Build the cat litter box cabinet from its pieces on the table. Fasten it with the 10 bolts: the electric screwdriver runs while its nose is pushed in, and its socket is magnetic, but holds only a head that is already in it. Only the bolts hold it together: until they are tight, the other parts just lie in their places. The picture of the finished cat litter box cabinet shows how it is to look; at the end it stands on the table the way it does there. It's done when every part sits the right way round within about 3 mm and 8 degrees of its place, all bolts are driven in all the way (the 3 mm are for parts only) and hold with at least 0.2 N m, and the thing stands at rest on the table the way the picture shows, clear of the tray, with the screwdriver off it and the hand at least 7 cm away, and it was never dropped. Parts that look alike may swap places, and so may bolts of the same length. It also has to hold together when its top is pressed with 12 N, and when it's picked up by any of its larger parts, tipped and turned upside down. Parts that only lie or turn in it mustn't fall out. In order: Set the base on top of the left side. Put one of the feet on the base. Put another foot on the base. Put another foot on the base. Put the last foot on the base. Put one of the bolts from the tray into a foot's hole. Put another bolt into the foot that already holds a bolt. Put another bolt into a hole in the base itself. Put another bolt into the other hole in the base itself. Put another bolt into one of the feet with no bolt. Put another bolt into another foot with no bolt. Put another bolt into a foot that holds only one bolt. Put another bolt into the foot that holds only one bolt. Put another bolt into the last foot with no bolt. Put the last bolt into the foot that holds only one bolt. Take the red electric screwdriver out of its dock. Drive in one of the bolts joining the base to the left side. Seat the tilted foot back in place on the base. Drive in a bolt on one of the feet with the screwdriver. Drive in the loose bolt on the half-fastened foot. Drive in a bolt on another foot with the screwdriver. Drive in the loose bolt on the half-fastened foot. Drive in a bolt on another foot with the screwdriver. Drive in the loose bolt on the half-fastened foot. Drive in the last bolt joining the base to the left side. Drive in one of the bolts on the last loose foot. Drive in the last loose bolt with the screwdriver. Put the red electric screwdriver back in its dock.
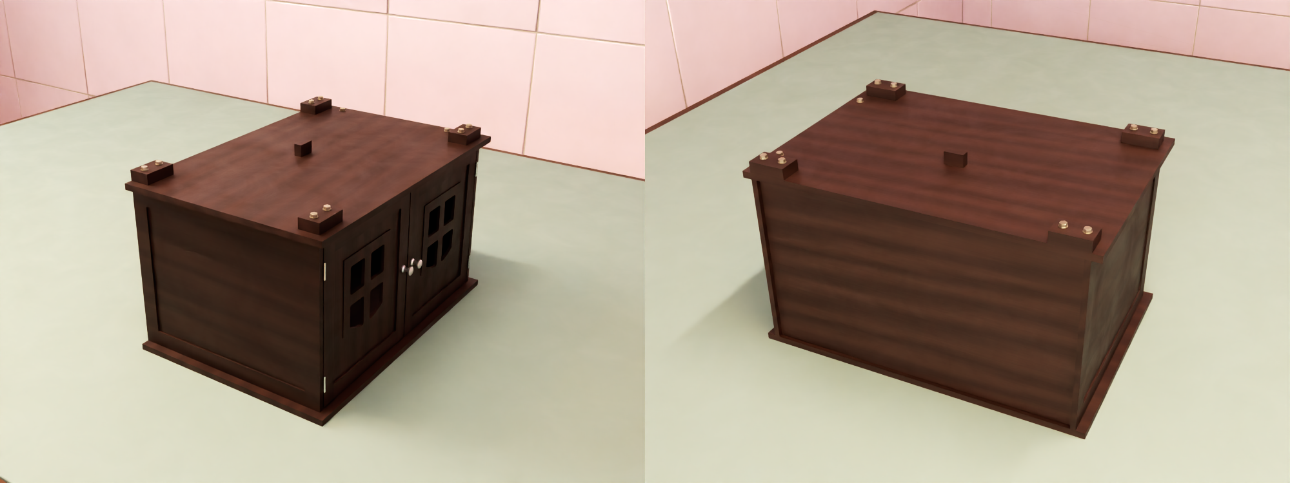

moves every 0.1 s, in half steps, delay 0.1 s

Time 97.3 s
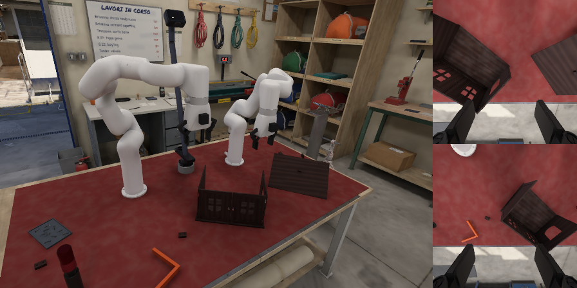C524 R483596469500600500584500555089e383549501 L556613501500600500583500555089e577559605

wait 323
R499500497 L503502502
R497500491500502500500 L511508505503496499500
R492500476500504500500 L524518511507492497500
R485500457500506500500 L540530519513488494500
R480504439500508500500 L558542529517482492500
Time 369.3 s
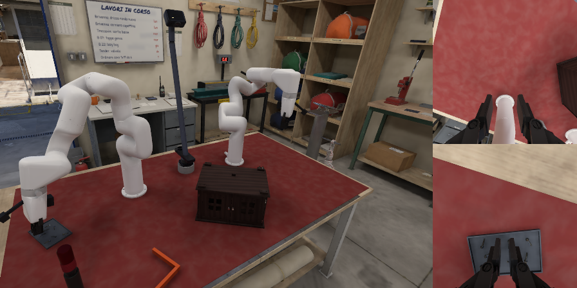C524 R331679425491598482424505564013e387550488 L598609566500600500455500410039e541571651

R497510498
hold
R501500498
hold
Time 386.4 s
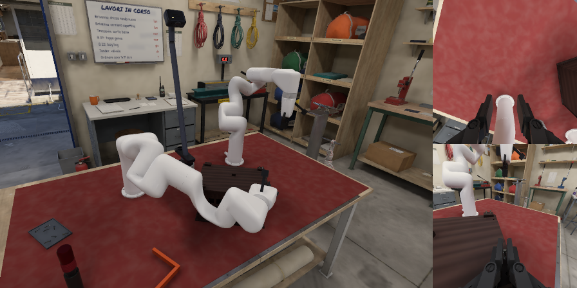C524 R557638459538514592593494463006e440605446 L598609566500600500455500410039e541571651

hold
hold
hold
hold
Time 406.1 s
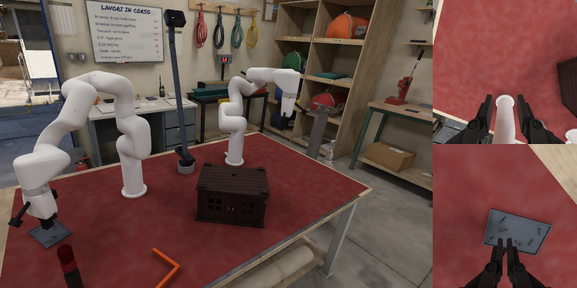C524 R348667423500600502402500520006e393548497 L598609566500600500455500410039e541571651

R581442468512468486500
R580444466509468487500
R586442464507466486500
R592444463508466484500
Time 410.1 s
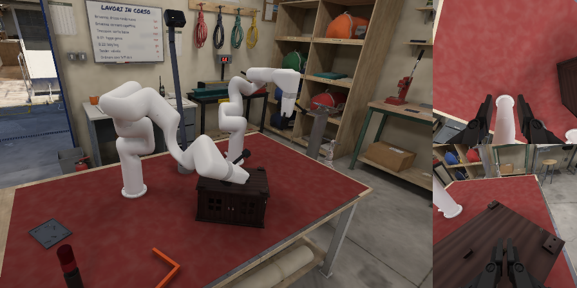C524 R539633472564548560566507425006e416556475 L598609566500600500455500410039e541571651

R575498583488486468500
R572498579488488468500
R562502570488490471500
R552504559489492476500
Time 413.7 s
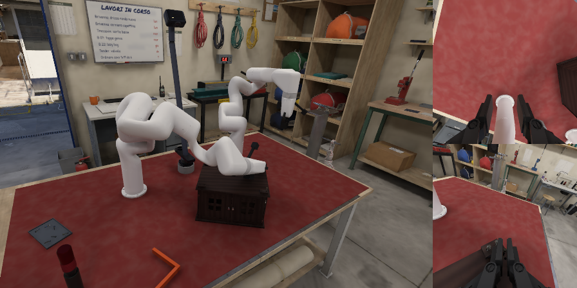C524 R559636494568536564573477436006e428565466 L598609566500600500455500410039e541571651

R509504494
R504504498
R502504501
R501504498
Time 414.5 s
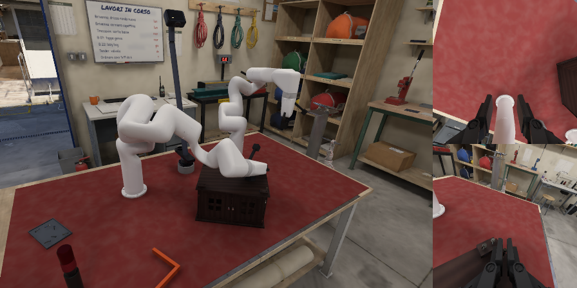C524 R560638493568536564573477436006e429567465 L598609566500600500455500410039e541571651

hold
hold
R500500500
hold
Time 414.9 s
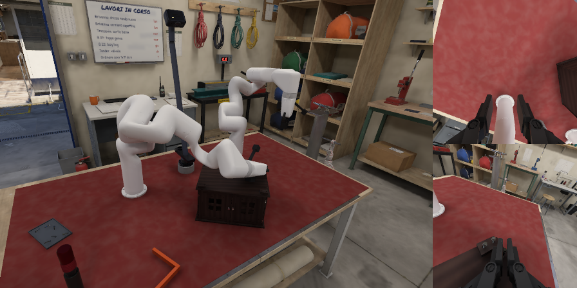C524 R560638493568536564573477436006e429567465 L598609566500600500455500410039e541571651

hold
hold
hold
hold
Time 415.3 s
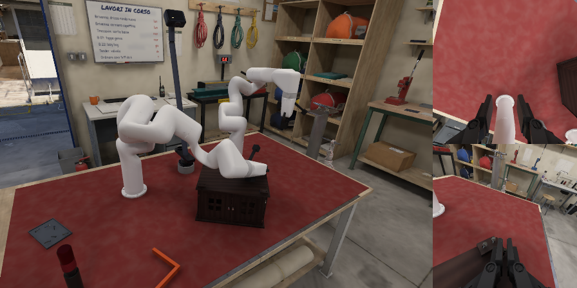C524 R560638493568536564573477436006e429567465 L598609566500600500455500410039e541571651

hold
hold
hold
hold
hold
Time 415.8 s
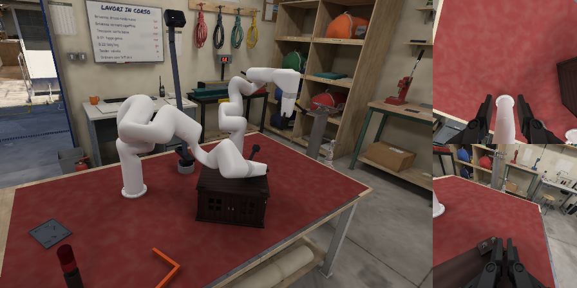C524 R560638493568536564573477436006e429567465 L598609566500600500455500410039e541571651

hold
hold
hold
hold
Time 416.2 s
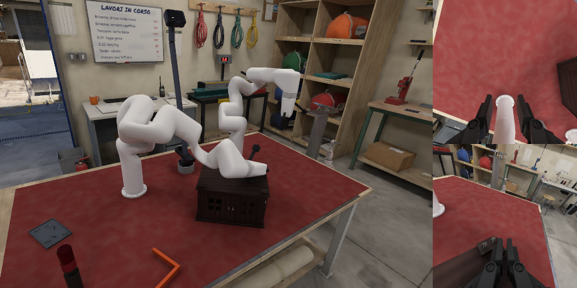C524 R560638493568536564573477436006e429567465 L598609566500600500455500410039e541571651

hold
hold
R500500500501500498514
R500500500501500498507
R500500500500500500500
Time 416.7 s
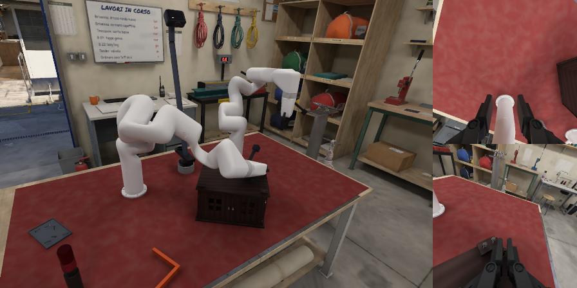C524 R560638493568535564573477436008e429568465 L598609566500600500455500410039e541571651

hold
R500498500
R499496497
R496492495
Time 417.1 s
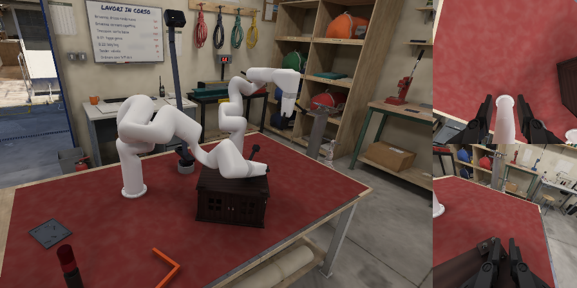C524 R560638493568535564573477436013e429567465 L598609566500600500455500410039e541571651

R493488493
R483482482499500502500
R472474470499500504500
R458470448497502508500
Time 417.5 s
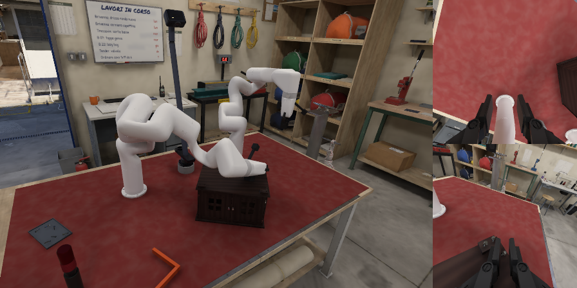C524 R558635490568536564573477436013e425564467 L598609566500600500455500410039e541571651

R444472436496502509500
R434470425495502511500
R430472420497500512500
R430472420497500512500
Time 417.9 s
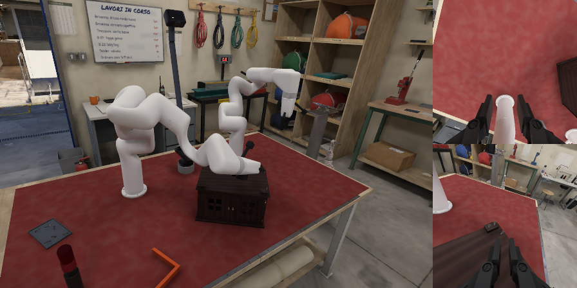C524 R546629477567543561573480435013e416557474 L598609566500600500455500410039e541571651

R432474421495500511500
R433474424495500511500
R430474420497500512500
R428472416497502512500
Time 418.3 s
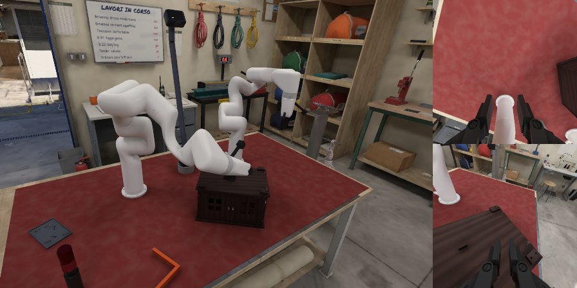C524 R532624461564550559574484434013e411553480 L598609566500600500455500410039e541571651

R428470416495502511500
R428472421495500511500
R426476420494500513500
R427480430497500512500
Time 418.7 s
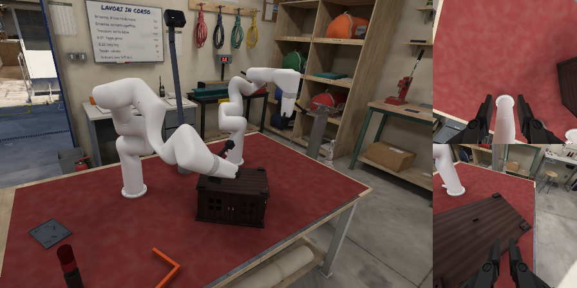C524 R517618444560557556574487433013e407552482 L598609566500600500455500410039e541571651

R426480434495502511500
R420482433495502511500
R418482436495502511500
R414486438497502512500
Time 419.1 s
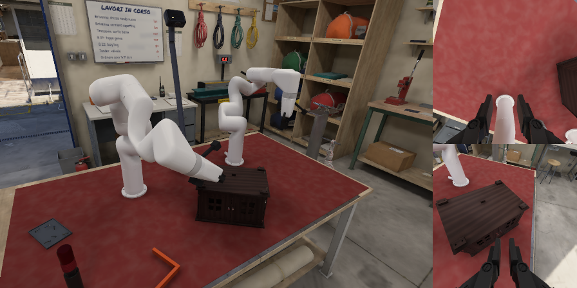C524 R502614431556563553573491433013e405551482 L598609566500600500455500410039e541571651

R405488437494502513500
R407494445495502511500
R406494450495502511500
R408498458495502511500
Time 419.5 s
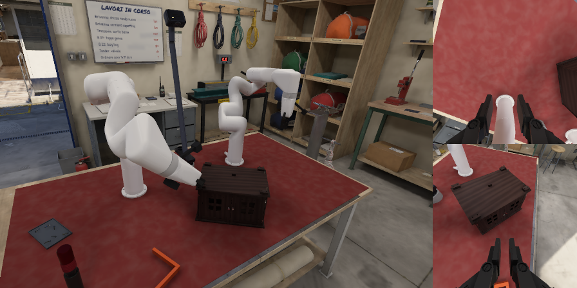C524 R485612420553569549573494432013e403551482 L598609566500600500455500410039e541571651

R404500460495502511500
R398500459495504511500
R397500463495502511500
R397500468494502513500
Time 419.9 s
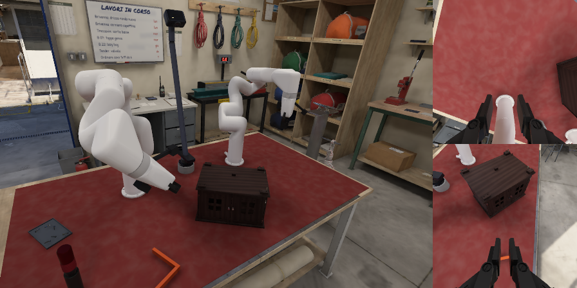C524 R462612411548575545571497430013e399551482 L598609566500600500455500410039e541571651

R392500474494502513500
R393500480495504511500
R402504485495504511500
R404510489495502511500
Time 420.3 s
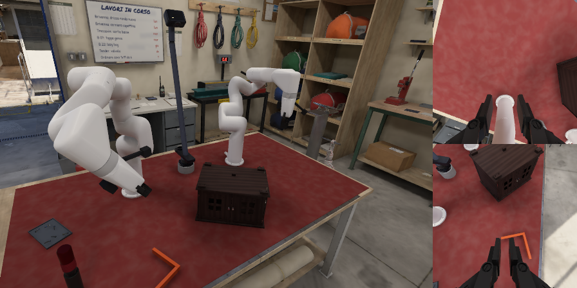C524 R441612406543581541569499428013e397550484 L598609566500600500455500410039e541571651

R397512492495504511500
R394520497495504511500
R397528504495504511500
R403536505492502512500
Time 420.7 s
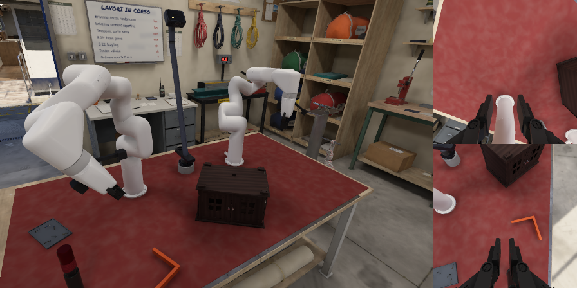C524 R420615405538585536568502426013e396550487 L598609566500600500455500410039e541571651

R409544507493504510500
R416550507493504510500
R412558509495504511500
R416562511492502512500
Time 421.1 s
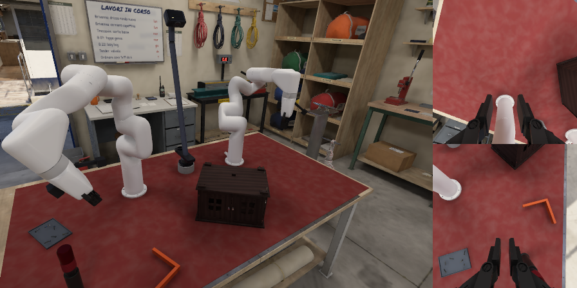C524 R403623406533589532565503424013e395549489 L598609566500600500455500410039e541571651

R414570517492504512500
R419572521492504512500
R417572524492506512500
R424572524492504512500
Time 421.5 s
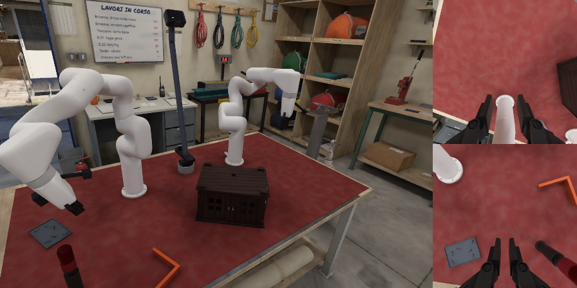C524 R383639410527593527563505422013e394549491 L598609566500600500455500410039e541571651

R424570524492504512500
R431574521493504510500
R429576520492504509500
R430580523491504511500
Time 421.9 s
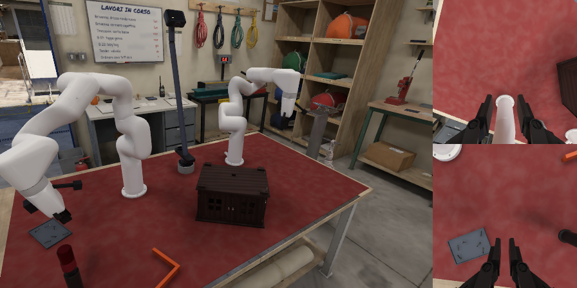C524 R368654415521595522560505420013e391549490 L598609566500600500455500410039e541571651

R430578523491504511500
R435578519492504512500
R437576518493504510500e466512480
R453562510493504507500
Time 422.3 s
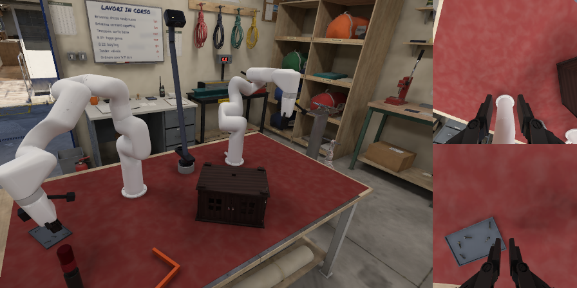C524 R353670419515597517557505418013e386551486 L598609566500600500455500410039e541571651

R463554509494504506500
R481538504
R489522502
R497510501
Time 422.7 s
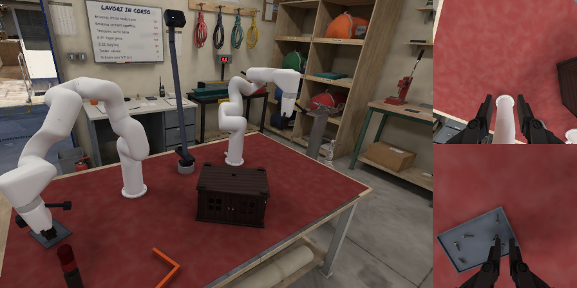C524 R346680421512598513556504417013e381553483 L598609566500600500455500410039e541571651

R500504500
hold
hold
hold
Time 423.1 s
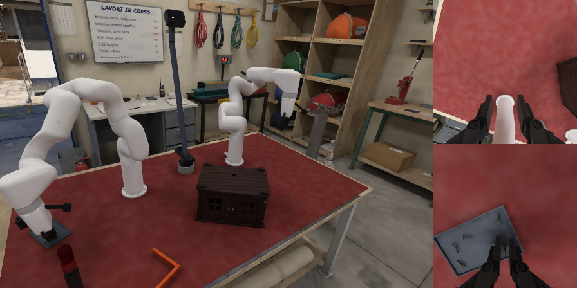C524 R346680421512598513556504417013e381553483 L598609566500600500455500410039e541571651

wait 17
R500500500500500500497
hold
hold
hold
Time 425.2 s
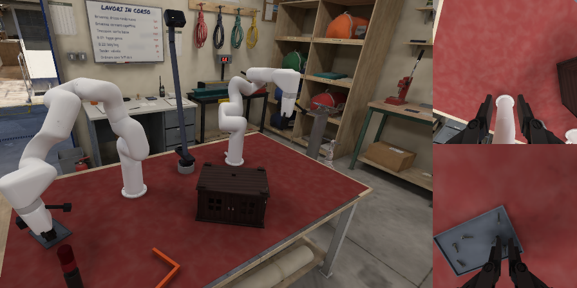C524 R346680421512598513556504417010e381553483 L598609566500600500455500410039e541571651

R500502500500498500500
R500506500
R500510500
R500510500
R499510502500502500500
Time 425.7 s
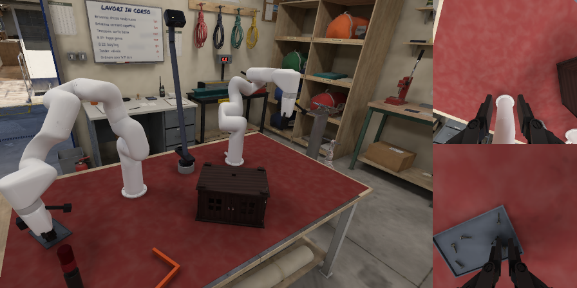C524 R346682421512598513557504418010e380553482 L598609566500600500455500410039e541571651

R500506500500508500500
R504504498500516500500
R504502493500520500500
R504502493500520500500
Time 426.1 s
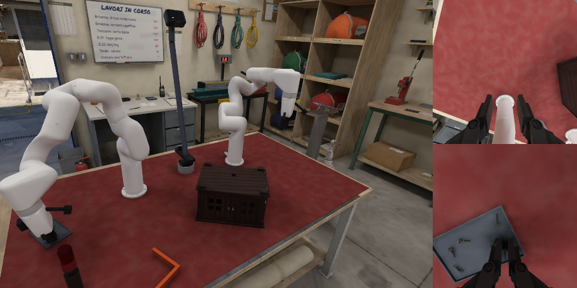C524 R347683421513598512550504414010e380554481 L598609566500600500455500410039e541571651

R501502496500514500500
R499500497500506500500
R498502499
R500504500500498500500
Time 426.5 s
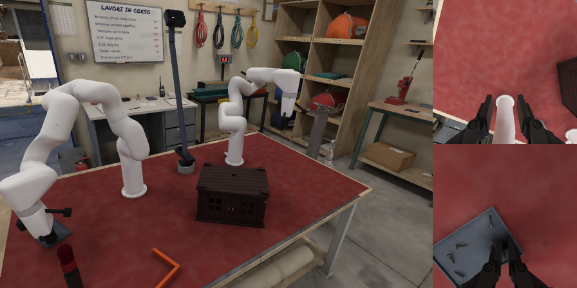C524 R347683420514598511543504410010e380554481 L598609566500600500455500410039e541571651

hold
hold
hold
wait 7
R502502501500500500490
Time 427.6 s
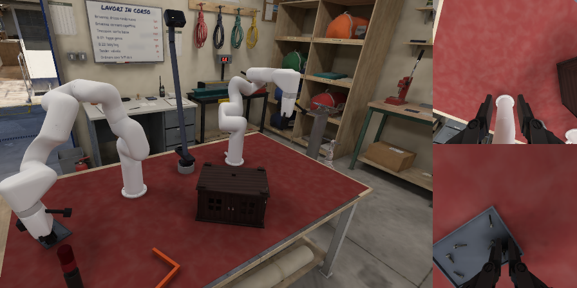C524 R347684420514598511544504410010e380554481 L598609566500600500455500410039e541571651

hold
hold
R500502500
hold
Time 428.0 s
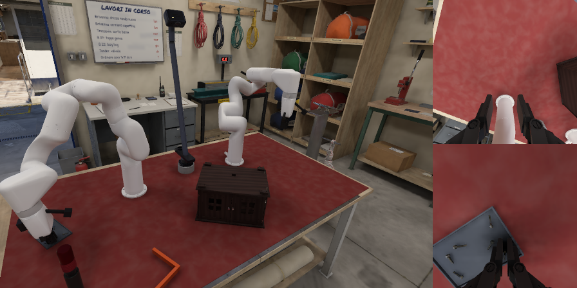C524 R347684420514598511544504410006e380554481 L598609566500600500455500410039e541571651

hold
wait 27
R500500500
R498496499
R500486500
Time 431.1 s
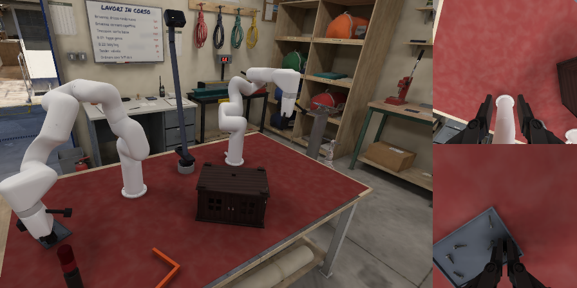C524 R347684420514598512544504410006e380554481 L598609566500600500455500410039e541571651

R504474498500500500500
R517464497503498499500
R530460498507496497500
R545452497509494494500
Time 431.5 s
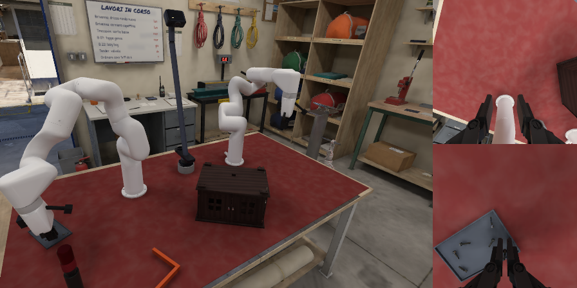C524 R350677420514598513545506411006e383552484 L598609566500600500455500410039e541571651

R562444498511492491500
R578436494514490490500
R579434497514490490500
R578434499515490488500
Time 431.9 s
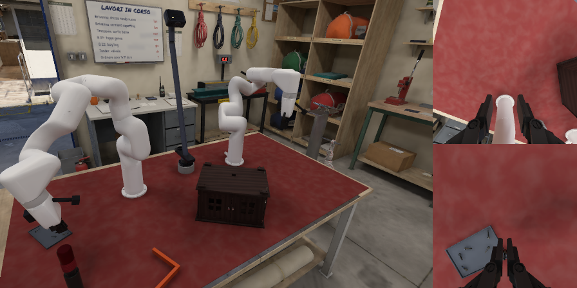C524 R365665419519596522551510414006e390550489 L598609566500600500455500410039e541571651

R573438498515492488500
R576438498515492488500
R580440498513492487500
R584438500513490487500
